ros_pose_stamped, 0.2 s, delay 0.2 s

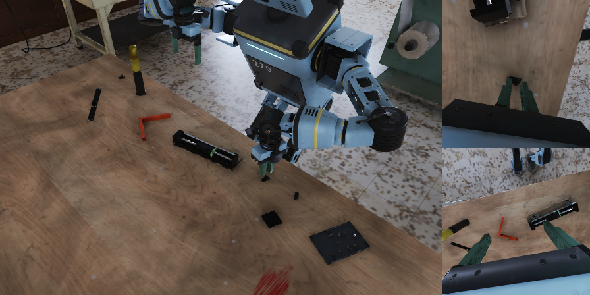R 388 -191 305, 0 0 -100, 0 100 0, 110. L 422 235 42, 0 1 -100, -97 22 0, 19. Base. Camera 1092 660 879, -53 -50 -68, -70 72 1
right_pose: {position: {x: 0.3875, y: -0.1910, z: 0.3053}, orientation: {x: 0.000, y: 1.000, z: 0.001, w: 0.000}}
right_gripper: {position: 0.1100}
left_pose: {position: {x: 0.4218, y: 0.2347, z: 0.0419}, orientation: {x: -0.623, y: 0.782, z: 0.004, w: 0.002}}
left_gripper: {position: 0.0189}
base: {forward: 0.0000, left: 0.0000, turn_left: 0.000}

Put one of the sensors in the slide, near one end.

left_pose: {position: {x: 0.4215, y: 0.2363, z: 0.0277}, orientation: {x: -0.623, y: 0.782, z: 0.004, w: 0.001}}
